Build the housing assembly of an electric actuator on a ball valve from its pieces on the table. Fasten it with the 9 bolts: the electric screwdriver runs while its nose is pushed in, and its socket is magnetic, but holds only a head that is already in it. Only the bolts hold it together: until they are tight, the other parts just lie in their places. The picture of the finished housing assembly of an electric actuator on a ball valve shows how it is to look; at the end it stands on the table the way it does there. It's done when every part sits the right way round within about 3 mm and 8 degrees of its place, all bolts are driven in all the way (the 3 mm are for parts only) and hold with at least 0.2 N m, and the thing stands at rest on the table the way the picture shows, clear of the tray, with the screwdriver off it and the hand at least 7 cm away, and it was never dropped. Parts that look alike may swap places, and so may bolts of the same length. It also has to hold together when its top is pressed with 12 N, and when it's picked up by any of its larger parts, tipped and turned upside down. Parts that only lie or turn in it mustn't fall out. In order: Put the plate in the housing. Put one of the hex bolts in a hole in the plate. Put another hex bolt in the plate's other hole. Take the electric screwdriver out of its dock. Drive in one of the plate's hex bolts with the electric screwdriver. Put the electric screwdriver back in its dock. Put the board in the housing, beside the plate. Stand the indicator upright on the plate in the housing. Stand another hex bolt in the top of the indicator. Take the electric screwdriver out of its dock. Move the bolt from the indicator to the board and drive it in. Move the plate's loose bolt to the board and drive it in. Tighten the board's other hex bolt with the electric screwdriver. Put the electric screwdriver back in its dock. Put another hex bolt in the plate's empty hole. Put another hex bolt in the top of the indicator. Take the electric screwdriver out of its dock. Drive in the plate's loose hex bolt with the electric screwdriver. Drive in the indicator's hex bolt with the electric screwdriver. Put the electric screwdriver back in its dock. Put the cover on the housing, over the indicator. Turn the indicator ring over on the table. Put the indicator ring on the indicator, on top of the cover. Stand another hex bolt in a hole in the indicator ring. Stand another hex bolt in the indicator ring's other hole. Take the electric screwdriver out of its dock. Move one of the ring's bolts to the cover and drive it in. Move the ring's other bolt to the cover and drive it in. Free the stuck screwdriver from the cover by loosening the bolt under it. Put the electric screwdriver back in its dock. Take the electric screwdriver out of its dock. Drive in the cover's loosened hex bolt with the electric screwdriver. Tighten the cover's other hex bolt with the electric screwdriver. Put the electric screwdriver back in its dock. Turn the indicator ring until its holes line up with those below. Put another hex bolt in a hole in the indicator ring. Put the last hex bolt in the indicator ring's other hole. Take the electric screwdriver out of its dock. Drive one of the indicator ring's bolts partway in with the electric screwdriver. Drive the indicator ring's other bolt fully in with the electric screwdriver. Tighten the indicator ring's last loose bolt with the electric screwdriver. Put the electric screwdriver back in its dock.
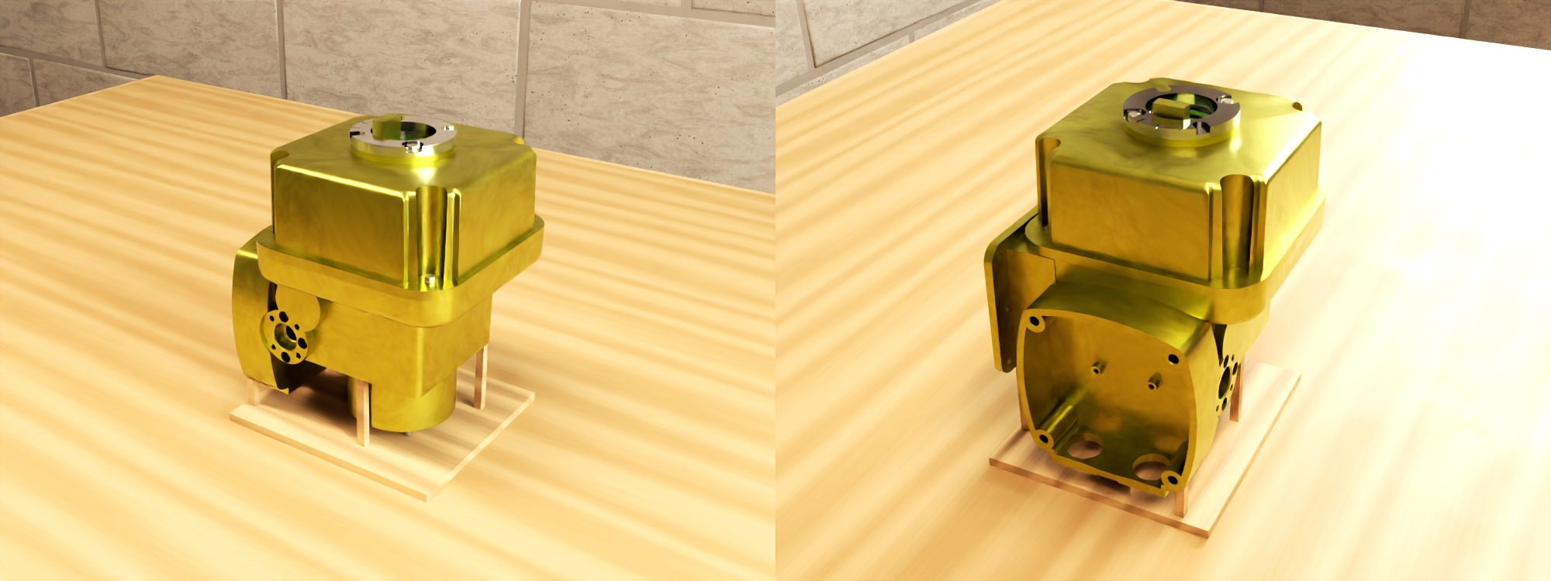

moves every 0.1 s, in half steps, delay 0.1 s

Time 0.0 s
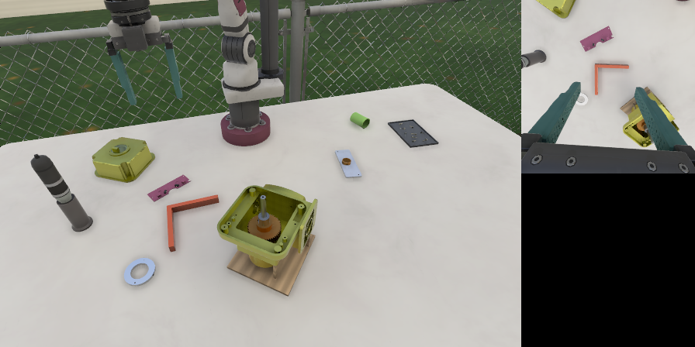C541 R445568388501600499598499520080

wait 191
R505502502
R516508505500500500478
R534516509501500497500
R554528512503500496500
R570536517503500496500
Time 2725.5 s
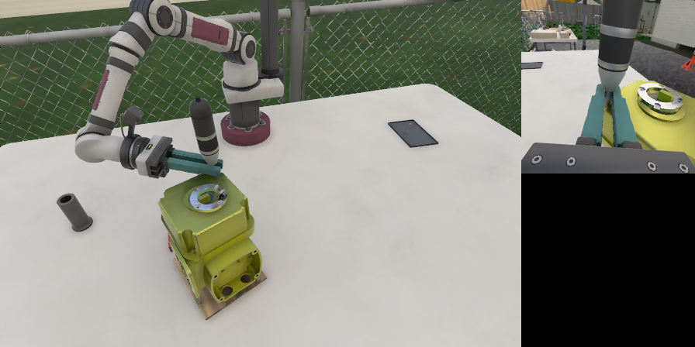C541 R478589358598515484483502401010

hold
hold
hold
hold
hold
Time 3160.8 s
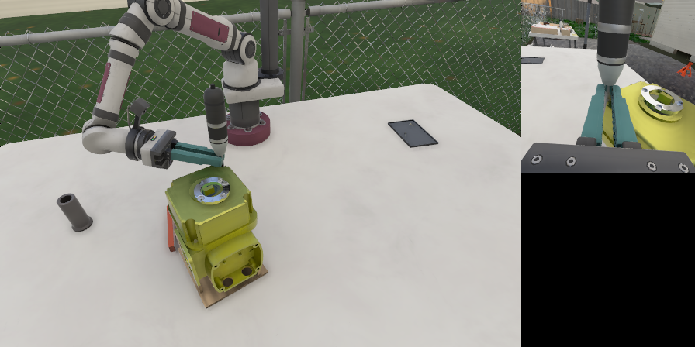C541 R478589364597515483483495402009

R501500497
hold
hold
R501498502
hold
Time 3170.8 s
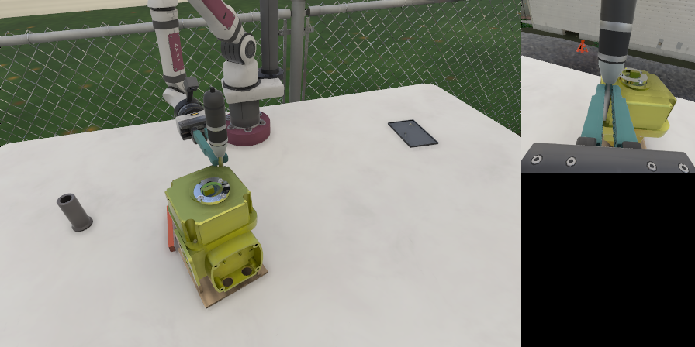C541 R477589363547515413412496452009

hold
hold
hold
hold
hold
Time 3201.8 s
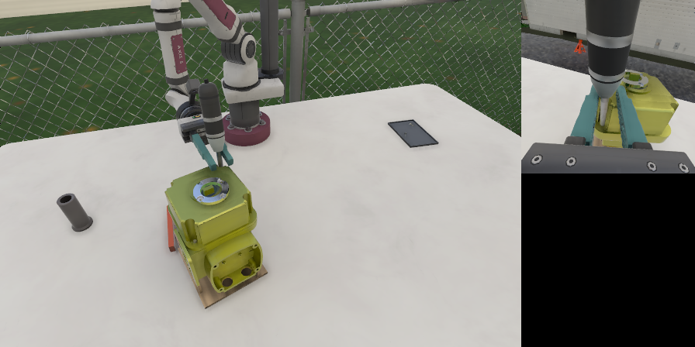C541 R479590361546515412412496453024

hold
hold
hold
hold
hold
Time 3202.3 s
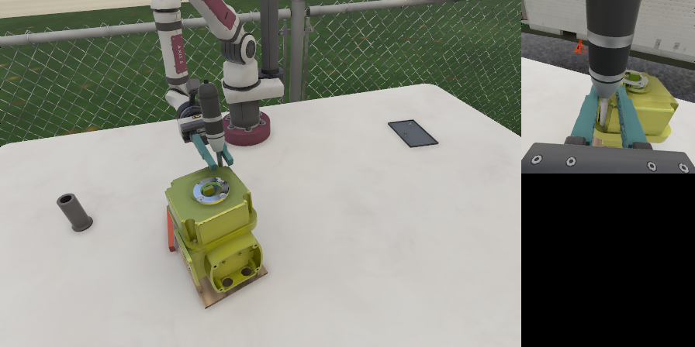C541 R479590361546515412412496453024

hold
hold
hold
hold
hold
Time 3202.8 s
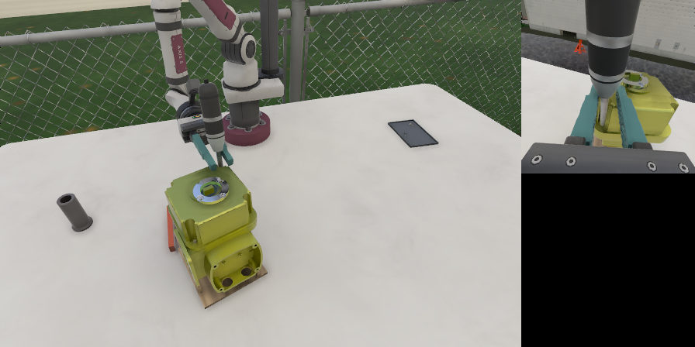C541 R479590361546515412412496453024

hold
hold
hold
hold
hold
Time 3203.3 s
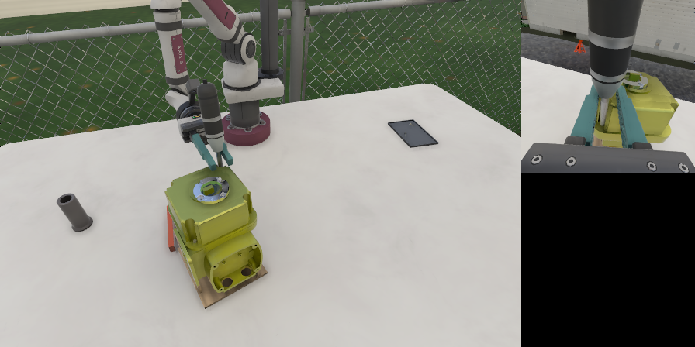C541 R479590361546515412412496453024

hold
hold
hold
hold
hold
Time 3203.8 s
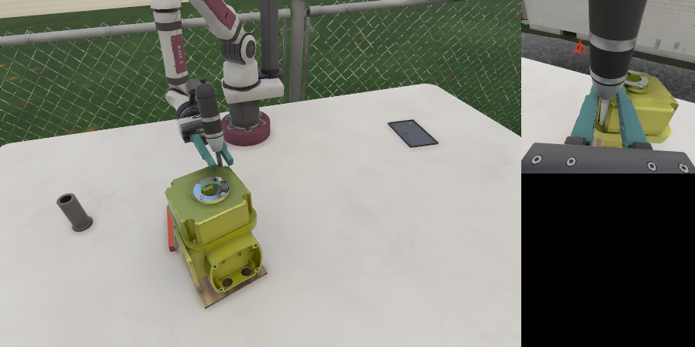C541 R479590361546515412412496453024

hold
hold
hold
hold
hold
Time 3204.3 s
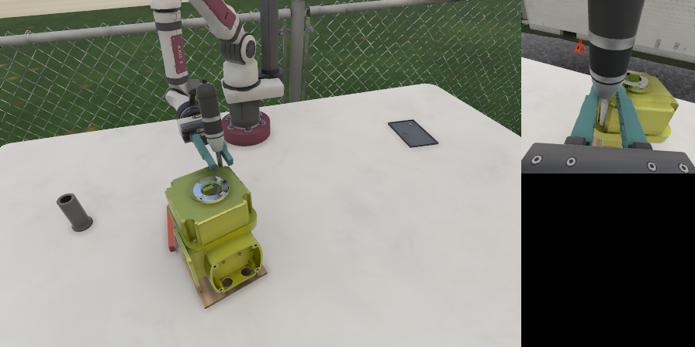C541 R479590361546515412412496453024

hold
hold
hold
hold
hold
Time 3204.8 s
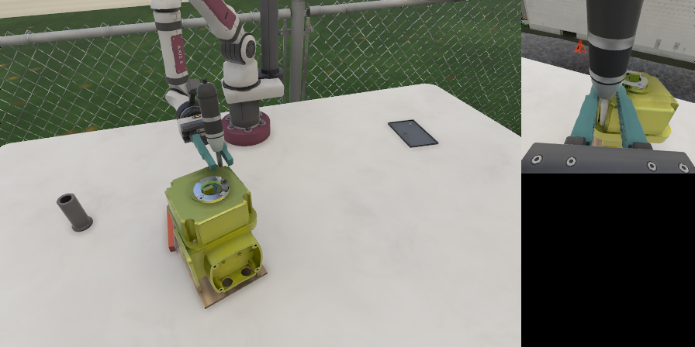C541 R479590361546515412412496453024

hold
hold
hold
hold
hold
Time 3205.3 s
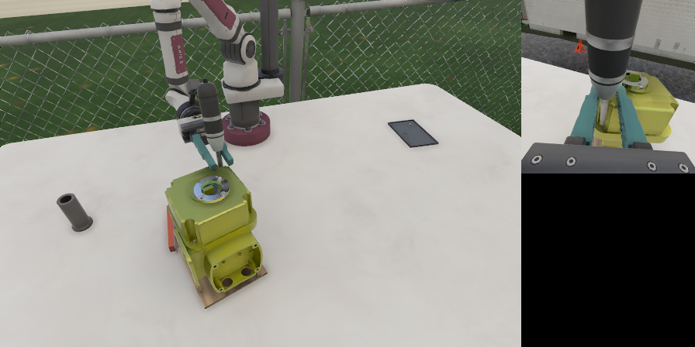C541 R479590361546515412412496453024

hold
hold
hold
hold
hold
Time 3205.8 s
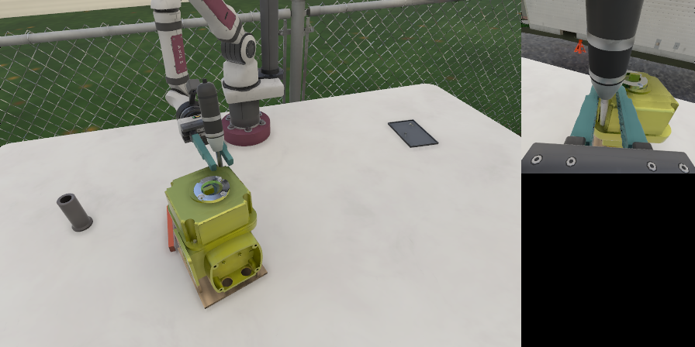C541 R479590361546515412412496453024

hold
hold
hold
hold
hold
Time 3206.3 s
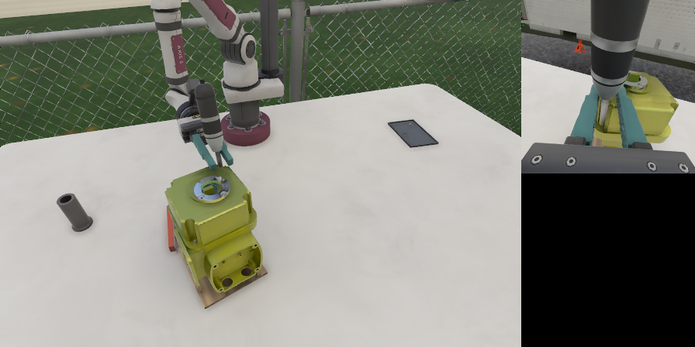C541 R479590361546515412412496453024

hold
hold
hold
hold
hold
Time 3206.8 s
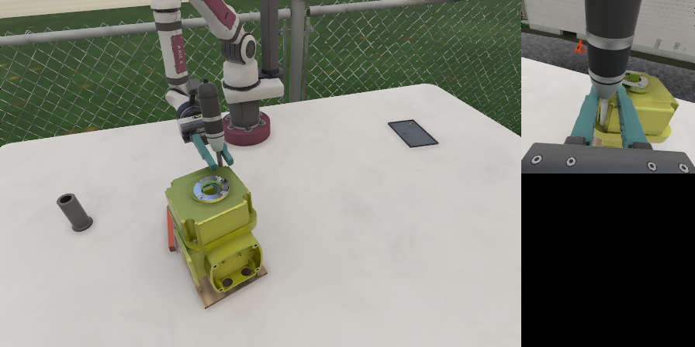C541 R479590361546515412412496453024

hold
hold
hold
hold
hold
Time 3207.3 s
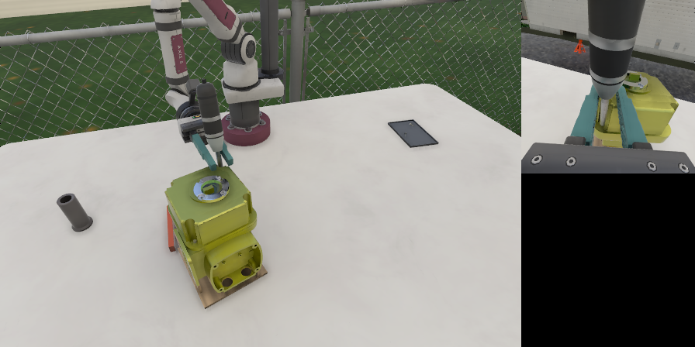C541 R479590361546515412412496453024

hold
hold
hold
hold
hold
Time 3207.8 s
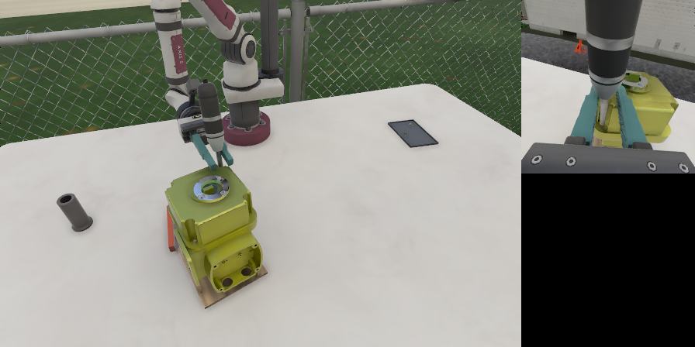C541 R479590361546515412412496453024

hold
hold
hold
hold
hold
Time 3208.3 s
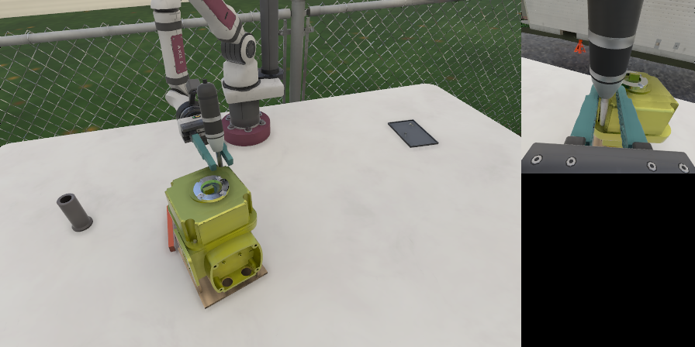C541 R479590361546515412412496453024

hold
hold
hold
hold
hold
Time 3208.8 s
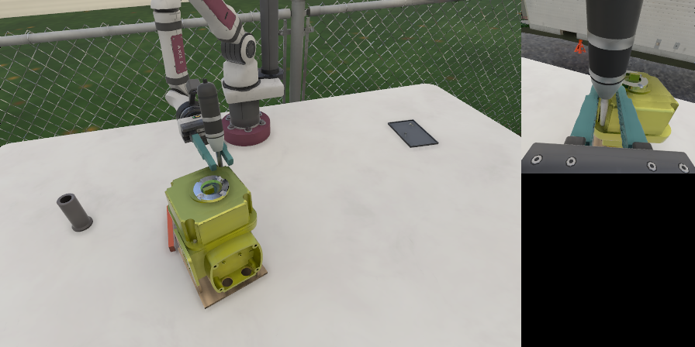C541 R479590361546515412412496453024

hold
hold
hold
hold
hold
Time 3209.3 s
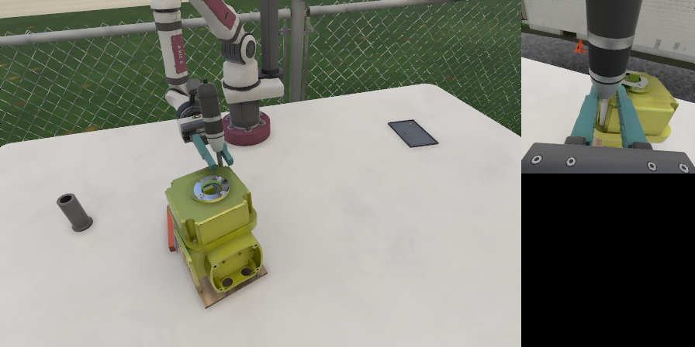C541 R479590361546515412412496453024

hold
hold
hold
hold
R500498500
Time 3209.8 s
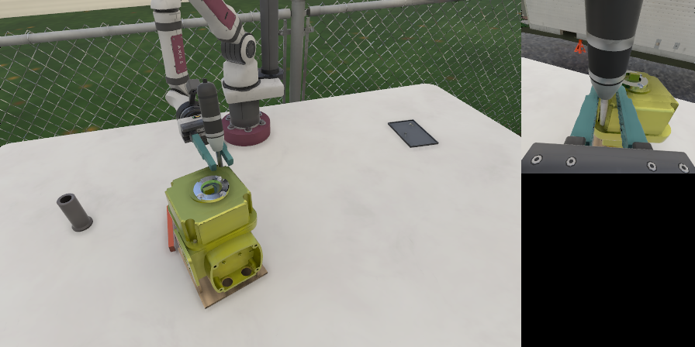C541 R479590361546515412412496453024

hold
hold
hold
hold
hold
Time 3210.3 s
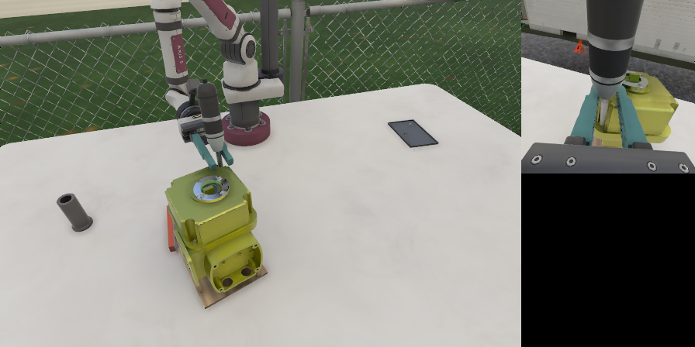C541 R479589361546515412412496453024

hold
hold
hold
hold
hold
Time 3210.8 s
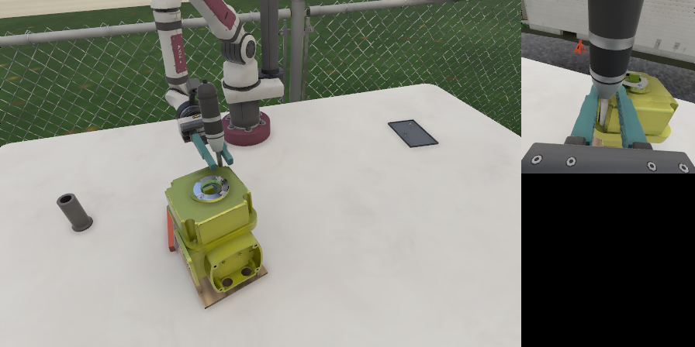C541 R479589361546515412412496453024

hold
hold
hold
hold
hold
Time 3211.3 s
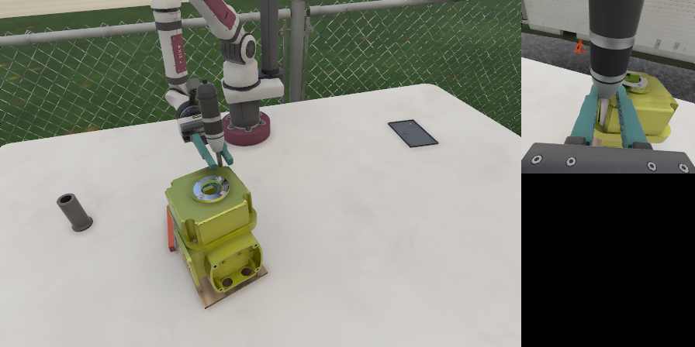C541 R479589361546515412412496453024

hold
hold
hold
hold
hold
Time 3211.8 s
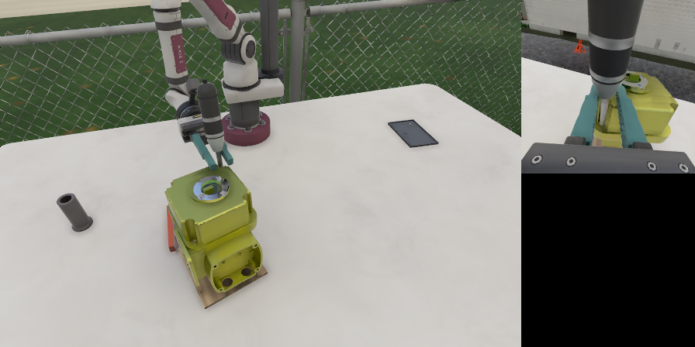C541 R479589361546515412412496453024

hold
hold
hold
hold
hold
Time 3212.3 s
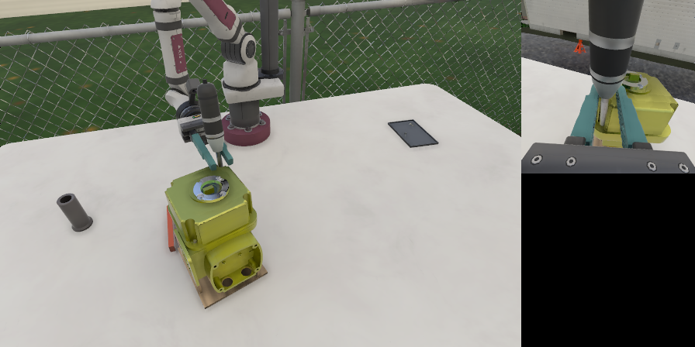C541 R479589361546515412412496453024

hold
hold
hold
hold
hold
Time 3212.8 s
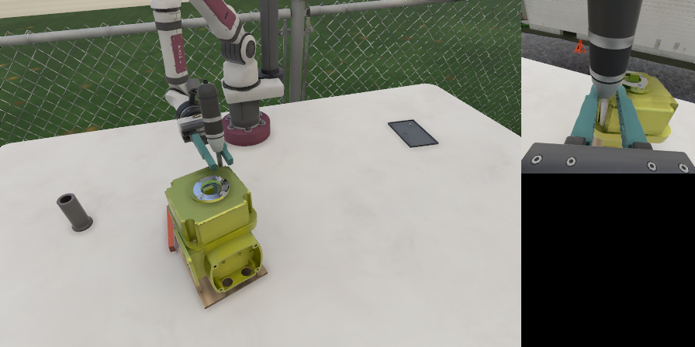C541 R479589361546515412412496453024

hold
hold
R499500503
R499500507
R499502510
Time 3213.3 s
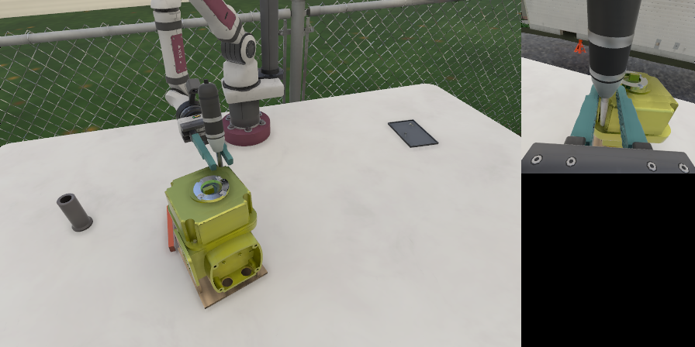C541 R478589361546515412412496453024

R497502511
R497502511
hold
hold
R500500500500498500497
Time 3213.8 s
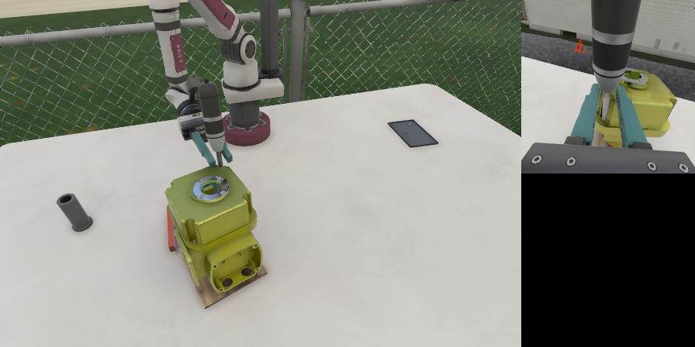C541 R478590363546515412412496453024

R500500500500500500508
R500500500500500500500
R500500500500500500508
R500500500500500500508
hold
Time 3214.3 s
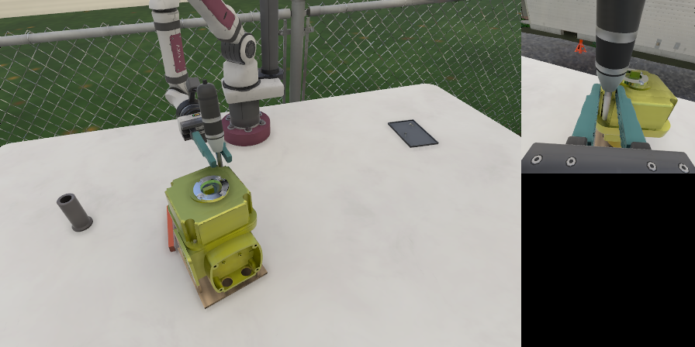C541 R478590363546515412412496453022

R500500500500500500497
hold
R500500500500500500497
hold
R500500500500500500497
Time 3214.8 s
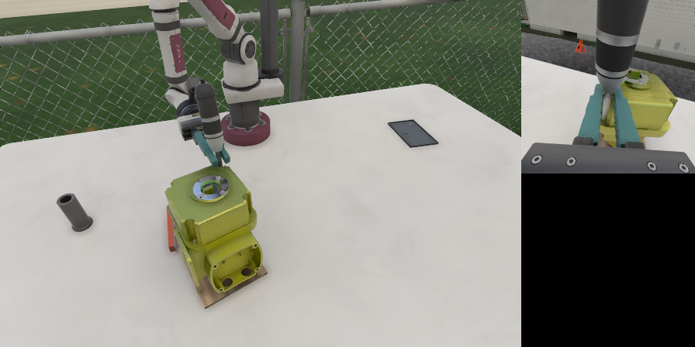C541 R478590363546515412412496453014

hold
R500500500500500500497
hold
hold
hold
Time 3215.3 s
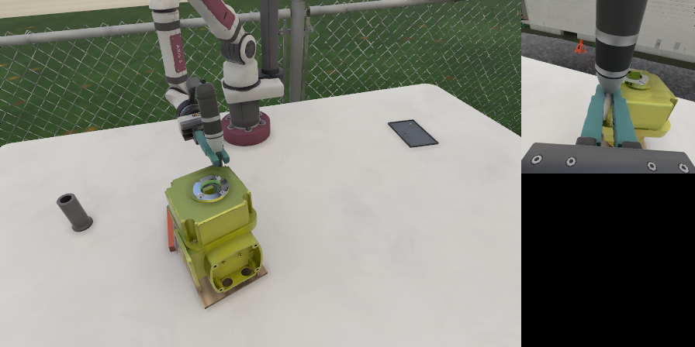C541 R478590363546515412412496453010

hold
hold
hold
hold
hold
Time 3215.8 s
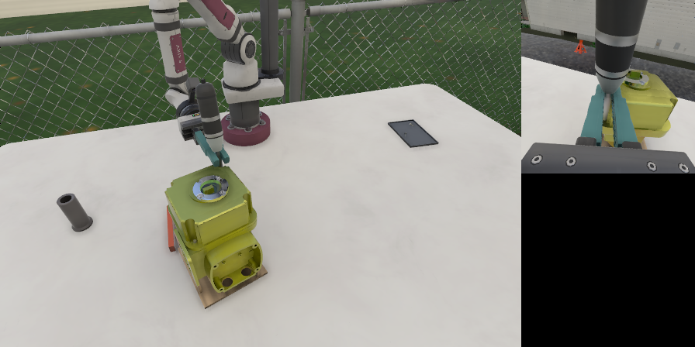C541 R478590363546515413412496453010

hold
hold
hold
hold
hold
